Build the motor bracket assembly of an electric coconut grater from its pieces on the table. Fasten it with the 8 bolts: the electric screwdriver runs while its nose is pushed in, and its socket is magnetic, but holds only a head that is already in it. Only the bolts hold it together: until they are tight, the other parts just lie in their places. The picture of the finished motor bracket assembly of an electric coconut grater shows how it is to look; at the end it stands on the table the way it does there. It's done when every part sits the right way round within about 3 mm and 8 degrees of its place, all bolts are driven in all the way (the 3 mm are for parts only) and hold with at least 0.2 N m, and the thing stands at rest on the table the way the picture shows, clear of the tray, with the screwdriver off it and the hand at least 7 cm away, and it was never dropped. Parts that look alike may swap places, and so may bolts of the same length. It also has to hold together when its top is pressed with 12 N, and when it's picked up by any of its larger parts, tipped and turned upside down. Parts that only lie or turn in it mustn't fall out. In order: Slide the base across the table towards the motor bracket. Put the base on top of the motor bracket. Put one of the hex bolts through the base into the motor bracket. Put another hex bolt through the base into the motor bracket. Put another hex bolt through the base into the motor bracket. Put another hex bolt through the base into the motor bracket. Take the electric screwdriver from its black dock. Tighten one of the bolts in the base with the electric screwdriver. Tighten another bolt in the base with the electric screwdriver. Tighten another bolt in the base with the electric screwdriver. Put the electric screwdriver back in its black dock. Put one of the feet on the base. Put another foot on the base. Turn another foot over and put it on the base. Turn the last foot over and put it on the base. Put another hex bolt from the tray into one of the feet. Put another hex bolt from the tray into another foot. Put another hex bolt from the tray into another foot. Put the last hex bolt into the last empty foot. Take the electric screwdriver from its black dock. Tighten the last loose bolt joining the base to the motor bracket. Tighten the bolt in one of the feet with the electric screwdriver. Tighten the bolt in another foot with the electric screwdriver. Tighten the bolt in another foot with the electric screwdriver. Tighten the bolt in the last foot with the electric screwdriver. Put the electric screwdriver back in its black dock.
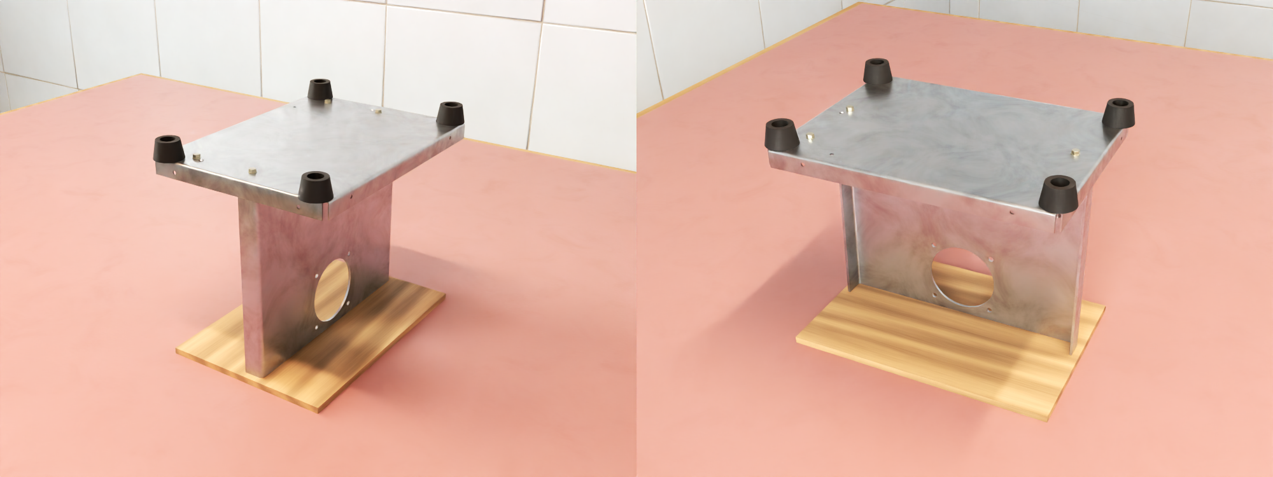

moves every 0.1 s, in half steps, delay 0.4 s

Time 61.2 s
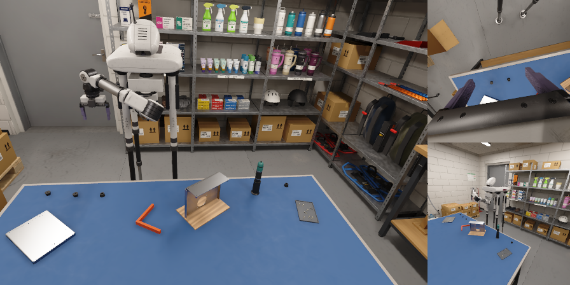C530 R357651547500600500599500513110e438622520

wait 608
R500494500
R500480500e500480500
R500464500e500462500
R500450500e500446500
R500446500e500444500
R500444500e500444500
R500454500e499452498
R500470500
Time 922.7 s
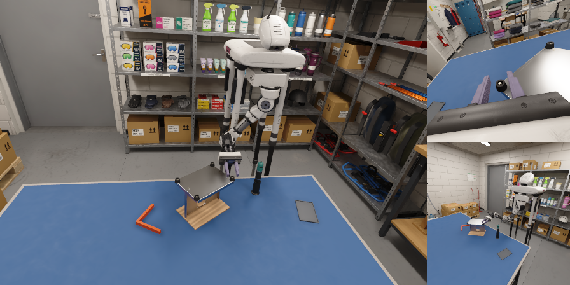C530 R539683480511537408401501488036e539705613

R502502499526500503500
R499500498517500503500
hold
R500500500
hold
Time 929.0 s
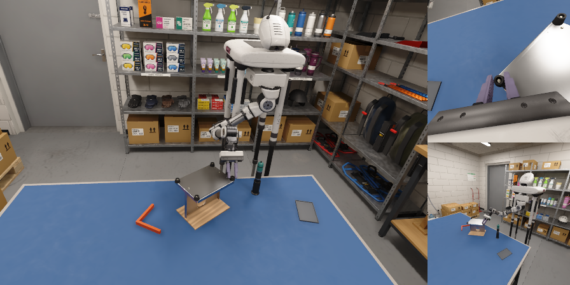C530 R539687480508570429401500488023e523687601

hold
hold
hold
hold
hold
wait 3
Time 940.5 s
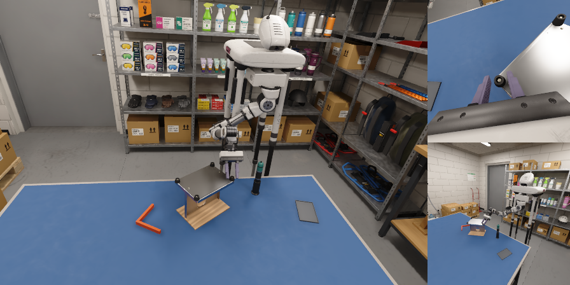C530 R539687480508570429401500488035e523687601

R498434496
R498448496
R499470498
hold
hold
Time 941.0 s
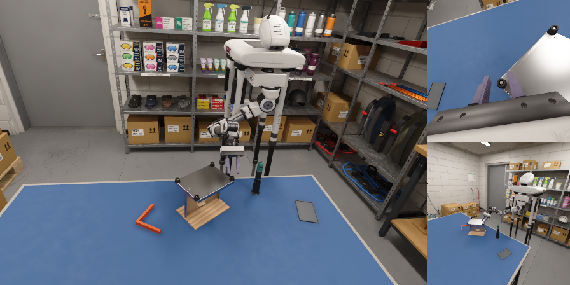C530 R539676480508570429401500488035e519681597

hold
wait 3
B500497500
B500492500
B500485500
B500479500
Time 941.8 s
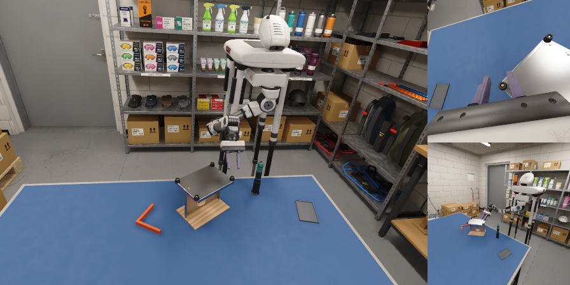C530 R539672480508570429401500488035e518678596

B500473500
B500469501
B500465501
B500461501
B500458500
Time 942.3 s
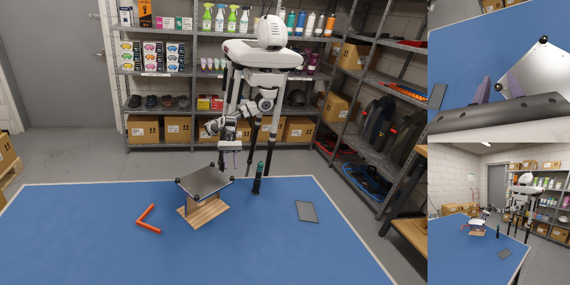C530 R533672479508570429401500488035e510678595

B500456500
B500454500
B500454501
B500454501
B500456501
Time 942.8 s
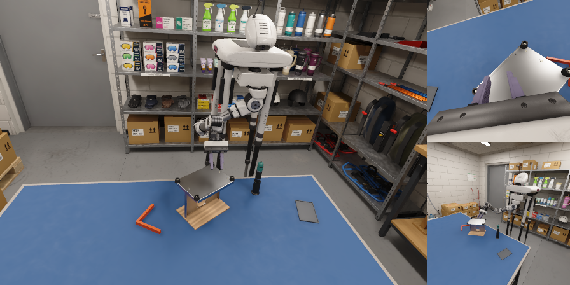C530 R515672476508570429401500488035e491678592

B500458500
B500461500
B500464500
B500468501
B500473501
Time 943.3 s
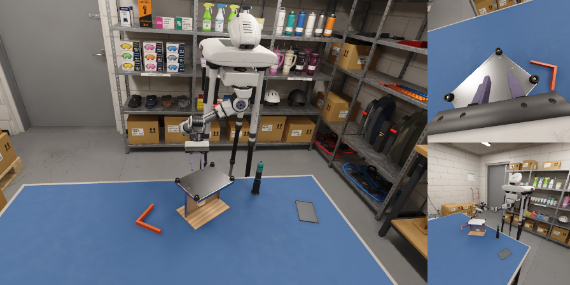C530 R492672473509570429401500488035e469678589

B500478500
B500484500
B500490500
hold
hold
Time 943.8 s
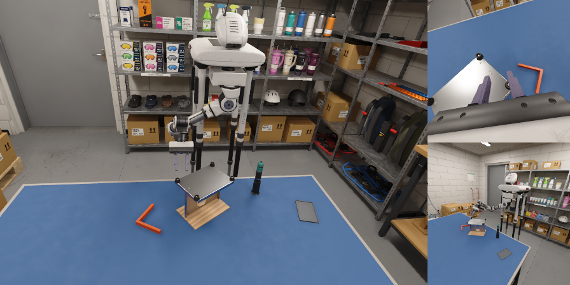C530 R476672471509570429401500488035e454678587

hold
hold
hold
hold
hold
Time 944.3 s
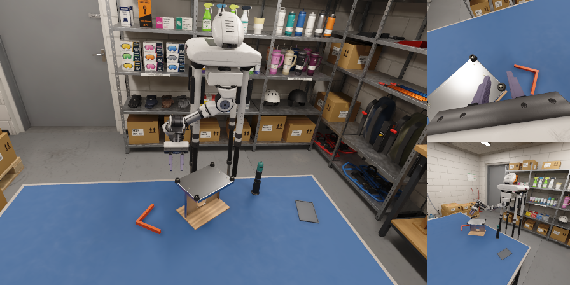C530 R473672470509570429401500488035e451678586

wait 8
R500500500500500500527
R505496502504500500500
R514492507510500502500
R542488518519500502500
R568486532528500503500
R592486541533500505500
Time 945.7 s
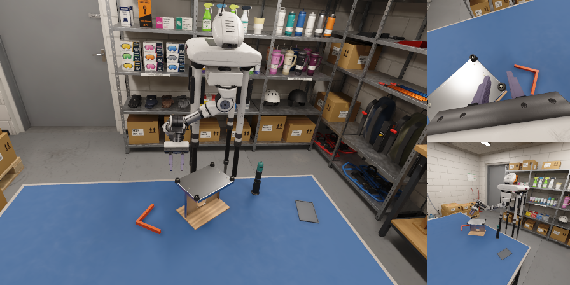C530 R473672470509570429401500488035e451678586

R600486544535500504500
R607488545533500505500e497430431
R611486545530498504500e492400435
R613488549530498504500e495384438
R611488550529500502500e508380437
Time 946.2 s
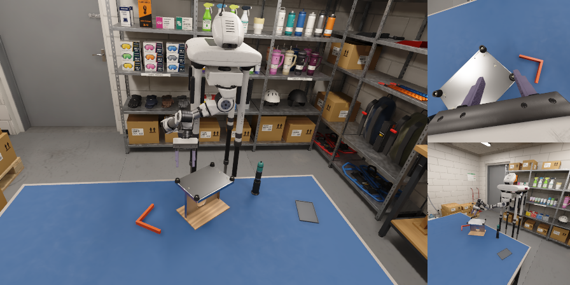C530 R488669477507583445401500488062e448666575

R613492549528500503500e522388433
R615498548526498503500e535400429
R614500546525498502500
R612498547525500502500e554426426
R611498545522500501500
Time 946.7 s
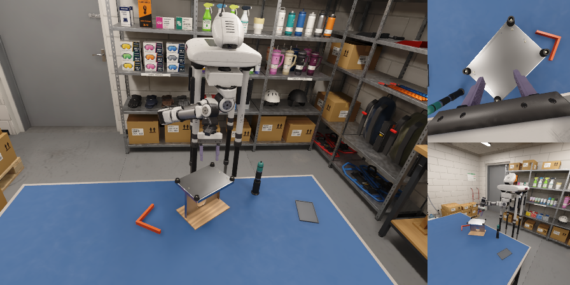C530 R515666489504595468401500488062e449640559

R612504547522500501500
R614510546521498501500
R612512543518498501500
R611518543512500501500
R605528541507500501500
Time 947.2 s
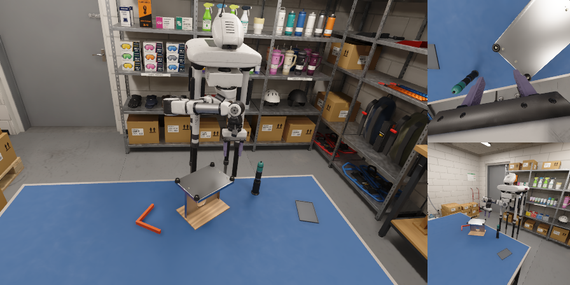C530 R543666500501599488401500488062e463624540

R593544534
R575558524
R549556515501500497500
R526542508
R509522505
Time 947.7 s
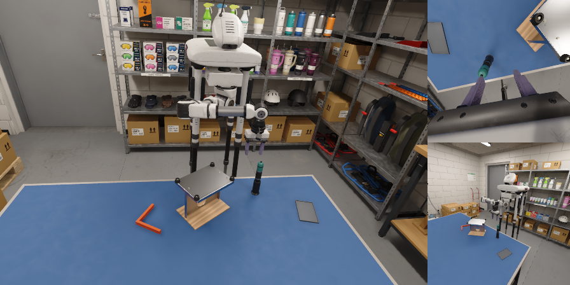C530 R571671511499600499401499487062e484622523

hold
R500502500
hold
hold
hold
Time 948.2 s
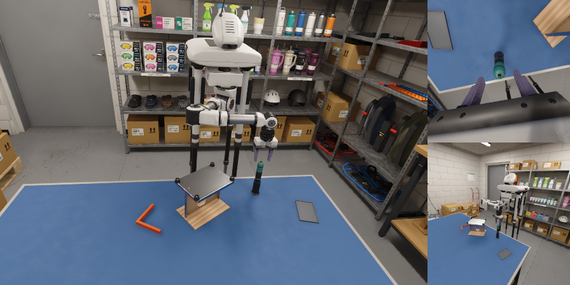C530 R580681514500600500401500487062e490625520

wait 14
R498512501
R498526501
R497546504
R499562503
R497572504
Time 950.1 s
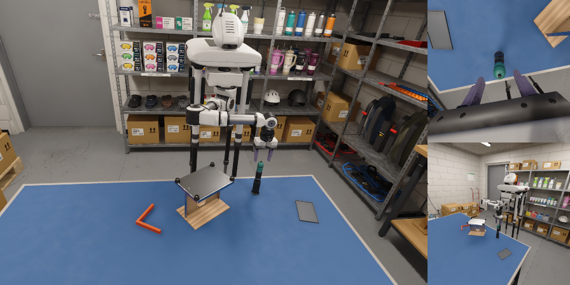C530 R580681514500600500401500487062e490626520

R498570501
R500556500
R502540499500500500500
R500520500
R500506500
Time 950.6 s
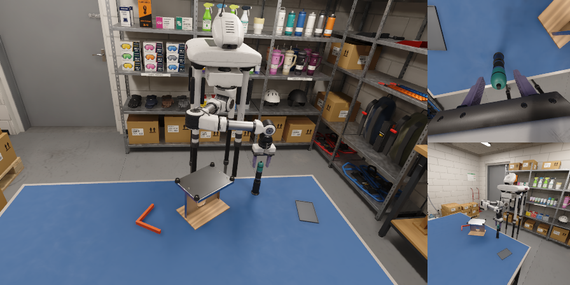C530 R579695514500600500401500487062e489633520

hold
hold
hold
R500500500
R500500500500500500460
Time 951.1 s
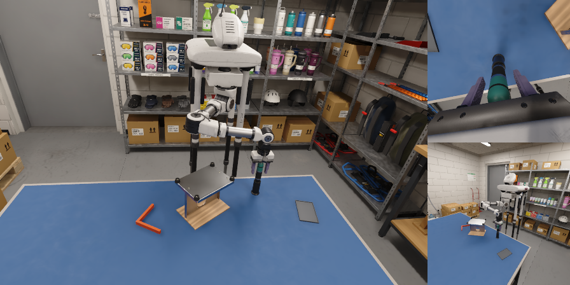C530 R579702514500600500401500487062e490635519

R500500500500500500460
R500500500500500500460
R500500500500500500460
R500500500500500500460
hold
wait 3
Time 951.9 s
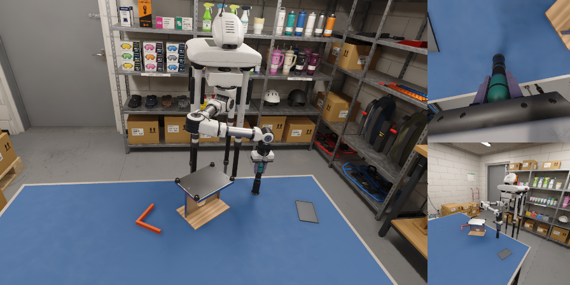C530 R579702514501600500401501487032e490635519

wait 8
R500496500
R497482499e498498501
R497460499
R497430499
R498412501
R502402499
R499410498500506500500
R489426494500522500500
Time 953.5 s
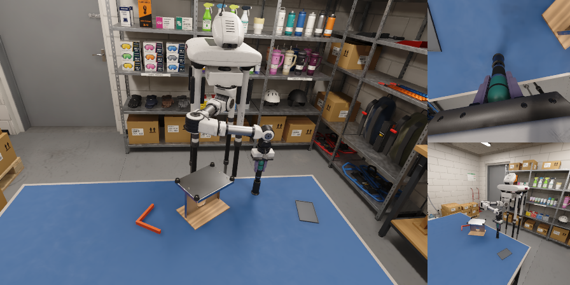C530 R579695514500600500401500487032e489632520

R468442488500540500500
R445448477500556500500
R426448468500566500500e440476541
R411448464500572500500
R404448465500574500500
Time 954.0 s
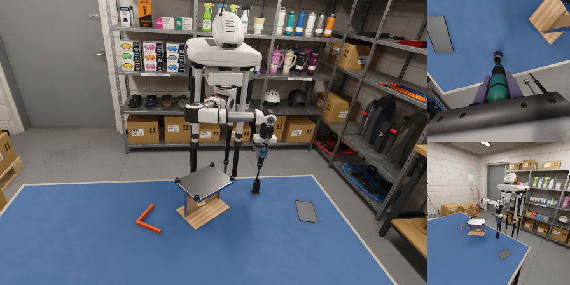C530 R576675513500600500400500501032e487621522

R402448464500574500500
R401448462501572502500
R399448459501572502500
R402452460500572500500
R409460465500570500500e465478552
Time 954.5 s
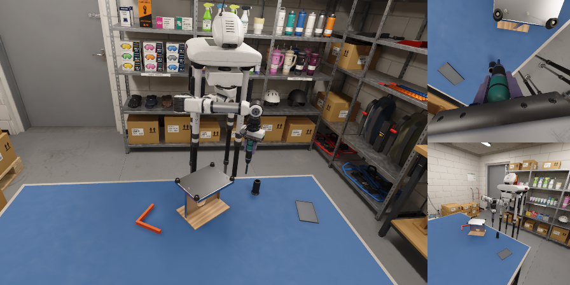C530 R555662505501600500419501558032e470615535

R424470474500562500500
R445480481501550502500
R465490487499538503500
R481496493498526501500
R490498498500514500500
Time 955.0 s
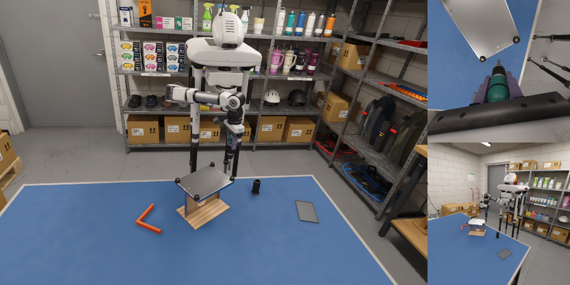C530 R532652496501600500466500594032e460608549

R496498500500506500500
hold
hold
hold
hold
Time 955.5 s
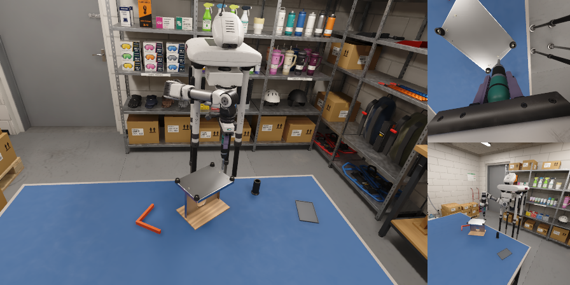C530 R527651494500600500487500599032e459606552

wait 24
R496502500
R488506499
R484510499
R487512500
R491508500
hold
hold
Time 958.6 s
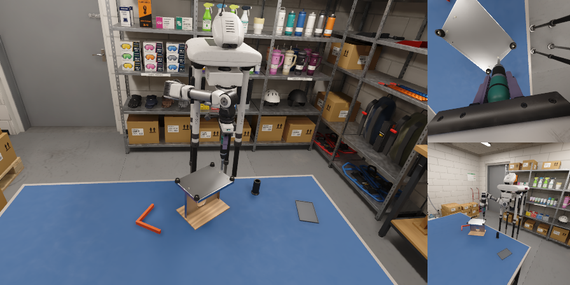C530 R525652494500600499486501599032e458607553

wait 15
R500500500
R500506500
R502512499
R502512499
R500512500
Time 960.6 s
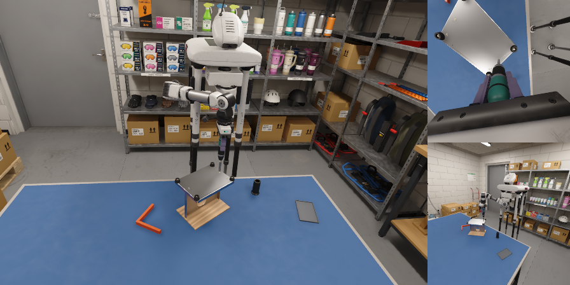C530 R524653494500600499487501599032e457607554

R500512500
hold
hold
R500508500
R500510500
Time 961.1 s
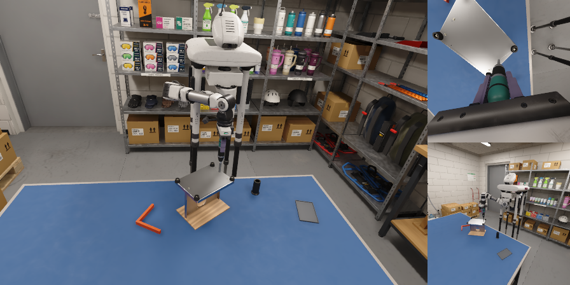C530 R524655494500600499487501599032e457608553

hold
hold
hold
R500510500
hold
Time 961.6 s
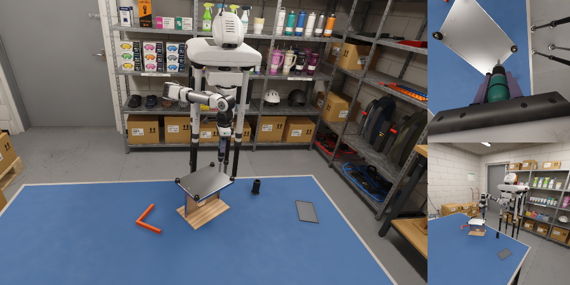C530 R524656494500600499487501599032e457608553

hold
hold
R500510500
hold
R500510500
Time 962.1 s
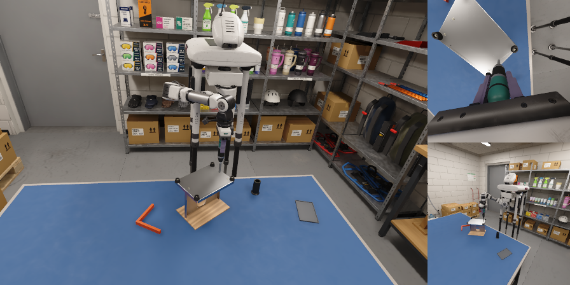C530 R524656494500600499487501599032e457609553

hold
hold
hold
hold
hold
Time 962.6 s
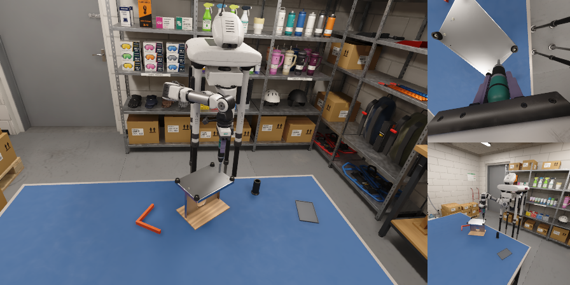C530 R524656494500600499487501599032e457609553

Re515428524
hold
R500508500
R502512499
hold
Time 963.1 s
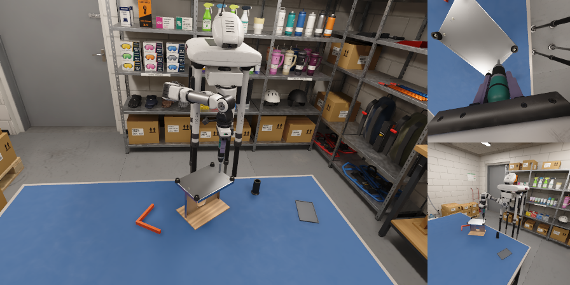C530 R524656494500600500486500599032e458605555

R500510500
hold
hold
hold
R500510500
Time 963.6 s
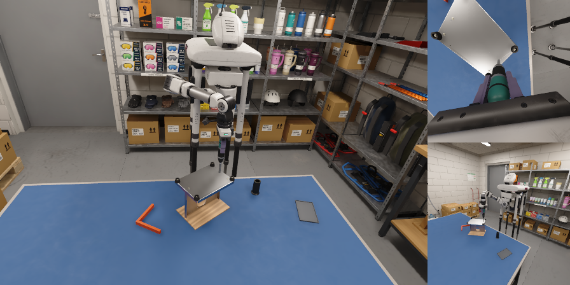C530 R524657494500600499487500599032e459599556

hold
R500510500
hold
R500512500
hold
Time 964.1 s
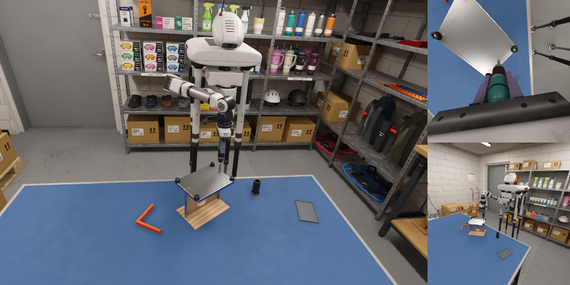C530 R524657494500600499487501599032e459599556

hold
hold
R500510500
hold
hold
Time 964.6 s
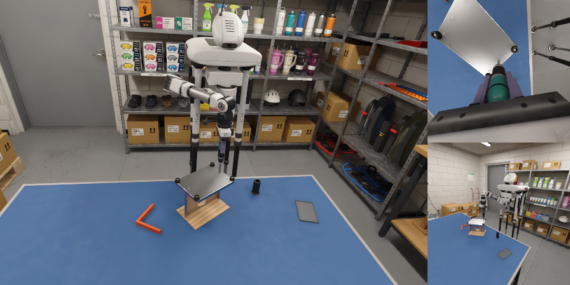C530 R524657494500600499486501599032e459600556

hold
hold
hold
Re519448518
hold
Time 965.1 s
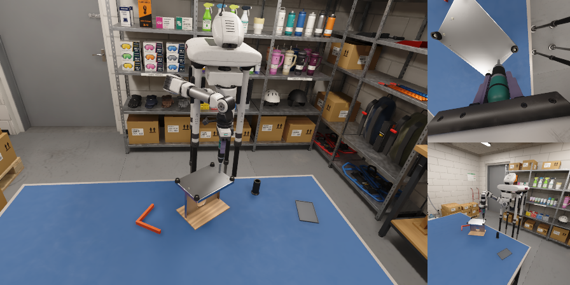C530 R524657494500600499487501599032e459599556

hold
hold
hold
hold
hold
hold
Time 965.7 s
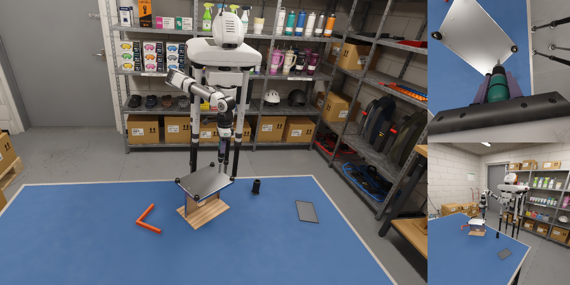C530 R524657494500600499487501599032e461593559

hold
hold
hold
hold
hold
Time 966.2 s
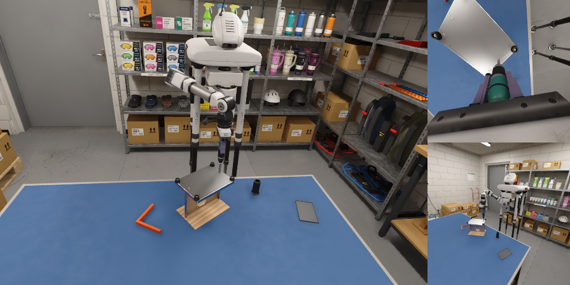C530 R524657494500600499487501599032e461593559

R500508500
R500498500e496508497
R502486499e494512496
R504476500e491520491
R509468500e494524487
R512472503e495524485
R516488506
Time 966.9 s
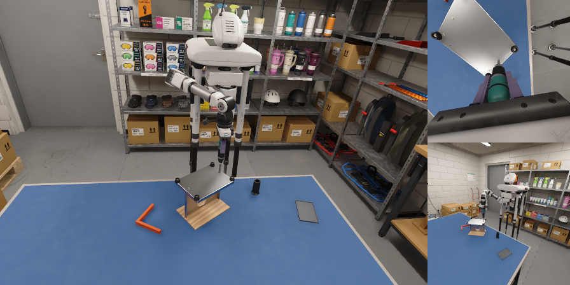C530 R524656494500600499487500599032e461594558

R511498504e500512491
R505498502
hold
hold
hold
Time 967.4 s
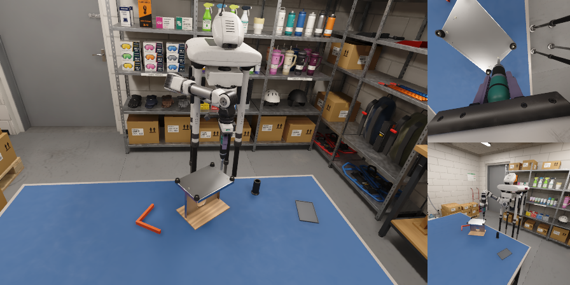C530 R527652495500600499487501599032e460598555

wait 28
R501496502500496500500
R498492505500490500500e494516496
R494488511500480500500
R487486519500470500500
R478484532500458500500
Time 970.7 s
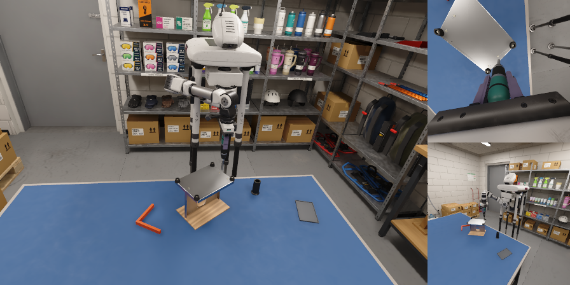C530 R527651495500600499486501599032e460599555

R472482544500446500500
R469484552500440500500
R470490554502438499500e469534537
R474496548503446501500
R479500536501454502500e480516529
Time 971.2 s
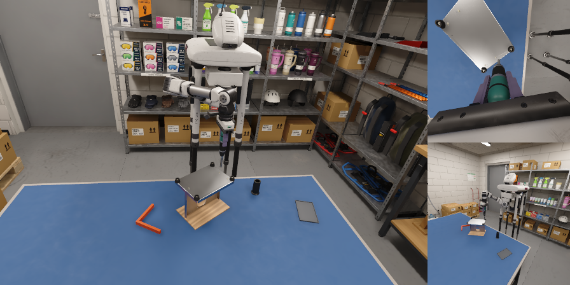C530 R524649500500600499462501593032e455603559

R488502521500468500500
R494504511500480500500
R497504504
R498502501500496500500
hold
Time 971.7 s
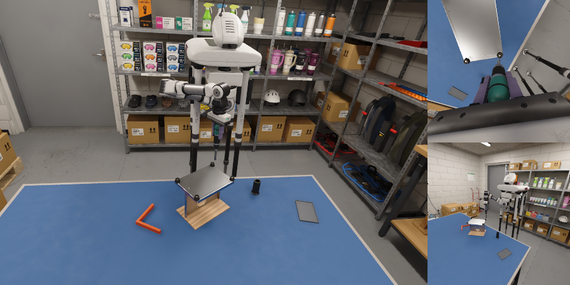C530 R517647511500600499424500566032e449609567

hold
hold
hold
hold
hold
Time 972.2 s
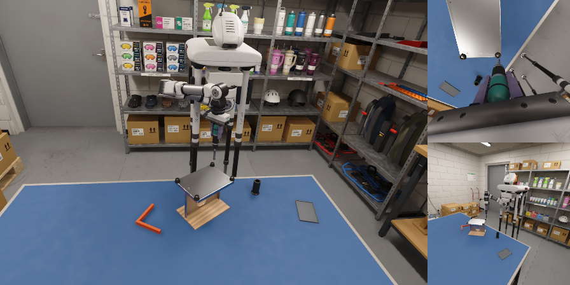C530 R517648511500600500420500561032e449610568

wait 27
R496502497500496500500
R493506494500490500500
R491510491500482500500e497504499
R492512488500478500500e502492504
R495512489500484500500e503482507
R497510493500490500500
Re502490504
hold
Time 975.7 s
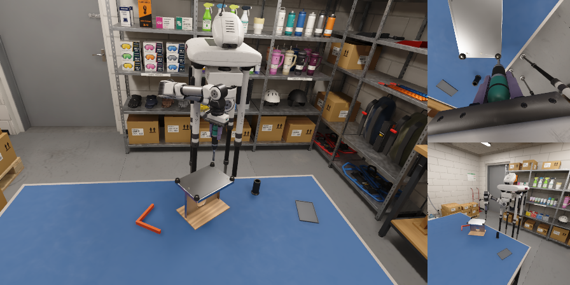C530 R515650510500600500416500554032e449610568

hold
hold
hold
hold
hold
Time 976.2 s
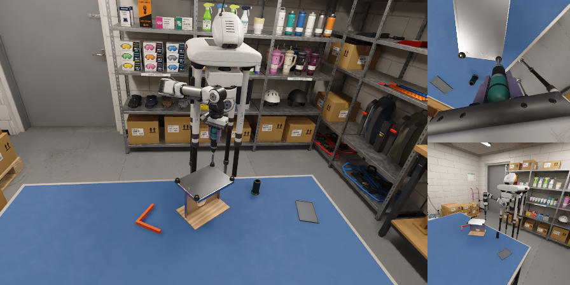C530 R515652509500600500412500548032e449608569

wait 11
R500500500
R499502498
hold
R500500500
R502500499
R501498497
R499498498
hold
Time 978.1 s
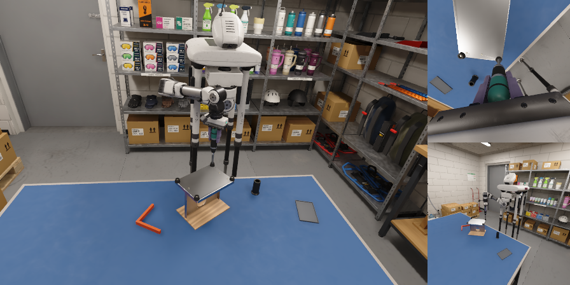C530 R515652509500600500412500548032e449609568

hold
hold
hold
hold
hold
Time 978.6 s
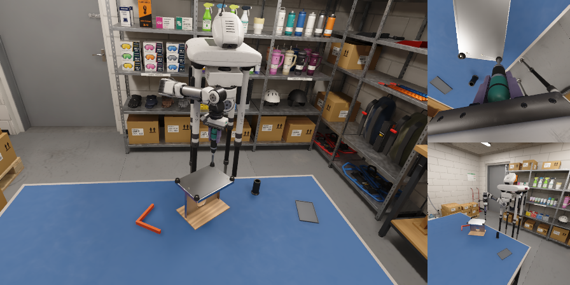C530 R515653508500600500412500548032e449609568

hold
hold
hold
hold
hold
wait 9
